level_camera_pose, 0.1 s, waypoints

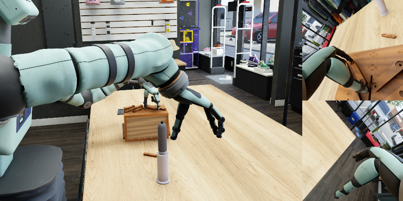R 91 247 603, 0 100 0, 98 0 18, 81, tips 13 -10 103, 18 89 104, 3 89 105. L -6 393 1304, 1 100 -3, -77 2 64, 46, tips 12 3 105, 13 -75 105, 5 -37 58. Base. Camera 543, -1 27 96, 100 3 0
R523562401500600500598500518081t500500500i500500500m500500500 L498598576501600497423502564046t500500500i500500500m500500500 B500500500

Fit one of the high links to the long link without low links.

L498599576501600498423502564032t500495501i500504501m500500501 B500499500
